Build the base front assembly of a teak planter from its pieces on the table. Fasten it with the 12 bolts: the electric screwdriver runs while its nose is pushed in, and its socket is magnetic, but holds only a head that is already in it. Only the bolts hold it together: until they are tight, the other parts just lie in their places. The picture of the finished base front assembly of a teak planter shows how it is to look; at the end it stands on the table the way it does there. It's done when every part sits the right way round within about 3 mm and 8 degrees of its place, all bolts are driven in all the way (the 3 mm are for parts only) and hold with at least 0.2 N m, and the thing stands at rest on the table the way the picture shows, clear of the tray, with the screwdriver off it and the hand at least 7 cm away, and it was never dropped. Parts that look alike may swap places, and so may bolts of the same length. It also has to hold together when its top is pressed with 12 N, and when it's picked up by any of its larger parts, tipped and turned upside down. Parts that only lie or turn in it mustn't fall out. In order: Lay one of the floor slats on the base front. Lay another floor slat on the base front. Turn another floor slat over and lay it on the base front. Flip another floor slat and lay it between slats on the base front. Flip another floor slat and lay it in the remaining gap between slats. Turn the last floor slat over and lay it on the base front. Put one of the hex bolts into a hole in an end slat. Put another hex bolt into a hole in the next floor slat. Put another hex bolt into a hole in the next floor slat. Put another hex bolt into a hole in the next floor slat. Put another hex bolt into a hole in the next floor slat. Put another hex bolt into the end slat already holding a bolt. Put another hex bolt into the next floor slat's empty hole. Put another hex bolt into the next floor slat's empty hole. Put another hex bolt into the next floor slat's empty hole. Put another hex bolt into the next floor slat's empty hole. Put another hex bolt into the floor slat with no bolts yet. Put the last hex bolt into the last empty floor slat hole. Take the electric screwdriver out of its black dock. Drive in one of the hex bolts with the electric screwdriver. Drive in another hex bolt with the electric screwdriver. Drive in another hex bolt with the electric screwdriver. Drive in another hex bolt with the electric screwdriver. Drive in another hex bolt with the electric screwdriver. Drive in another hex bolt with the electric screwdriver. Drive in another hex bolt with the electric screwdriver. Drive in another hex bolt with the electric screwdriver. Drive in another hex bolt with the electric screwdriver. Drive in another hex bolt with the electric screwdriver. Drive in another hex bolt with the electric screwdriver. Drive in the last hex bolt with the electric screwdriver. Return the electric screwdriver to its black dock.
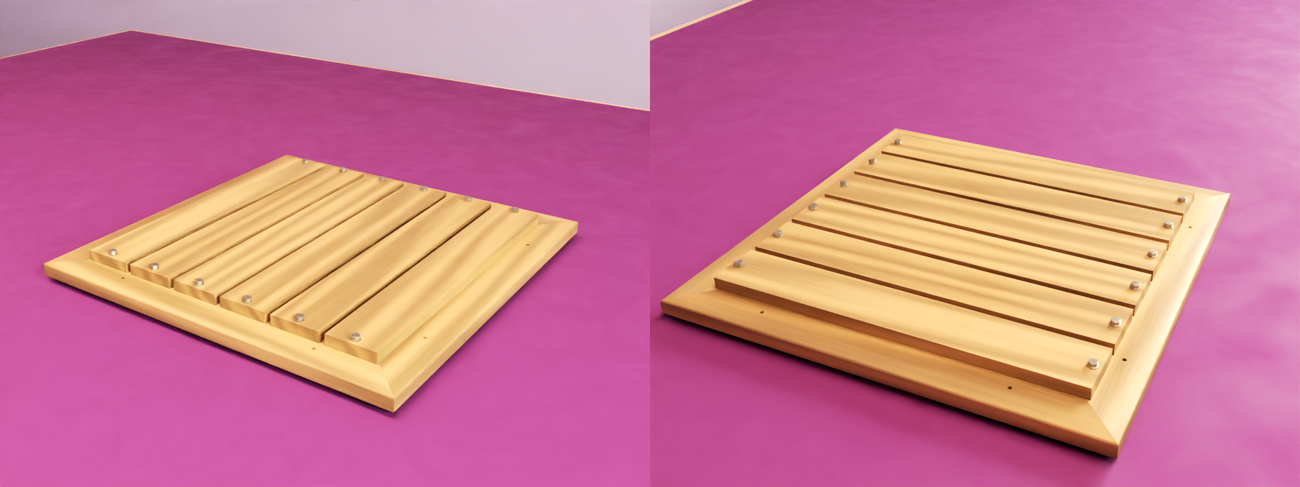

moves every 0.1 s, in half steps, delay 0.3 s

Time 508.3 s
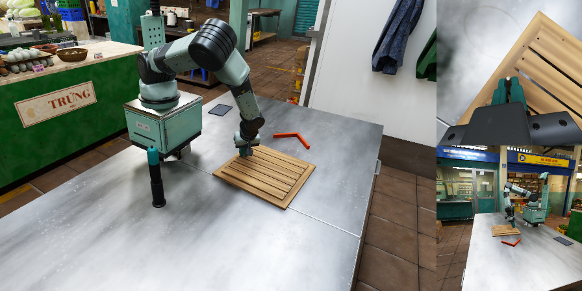C531 R531652483497592538599497517010e498532428

R497464525485492497500
R493468544481488496507
R490476562478486497500
R487484577475484494504
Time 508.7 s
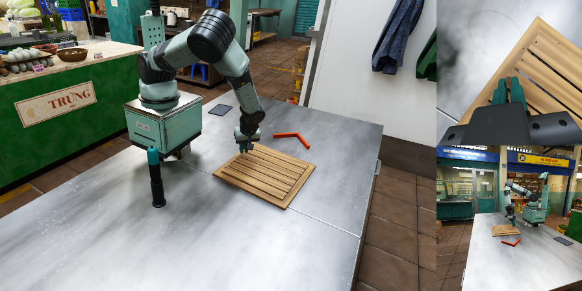C531 R531648483497593536598497518010e497526431

R483486586474484491500e550438682
R479484588476484493503e526454671
R480490594476484493500e514470664
R485494587476486493500
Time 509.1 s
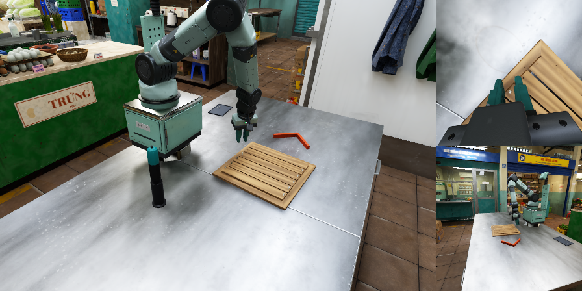C531 R529641497497598518595497530021e509510460

R491498555485492494500e504500567
R498500520e509510491
R500500503500500500500e513516458
R500500500e512518452
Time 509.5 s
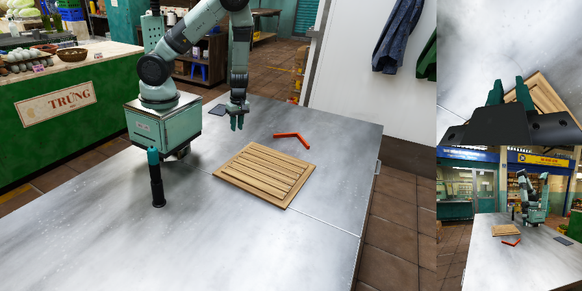C531 R524639516502600500591498541024e512503494

R498500513497496498500
R488502548487490494500
R483502579478486489500
R485500590476484488500
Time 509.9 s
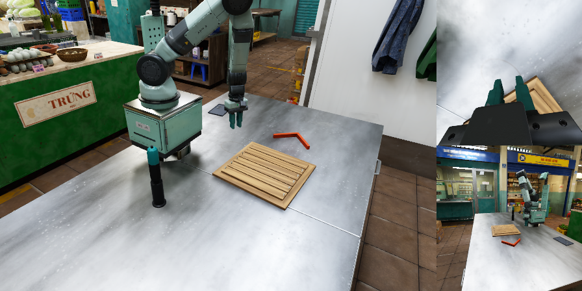C531 R524639519504600497590498543024e514505489

R487498594475482487500
R484498594476484485500
R484498592479484485500
R486500593479482485500
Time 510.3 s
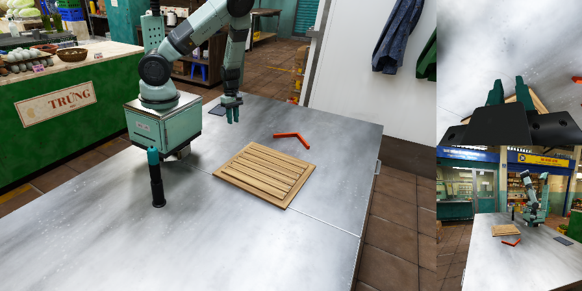C531 R522639531510599487587498550024e516508507

R484502592477482484500
R482502590478484482500
R482500590481484482500
R481502599479482481500
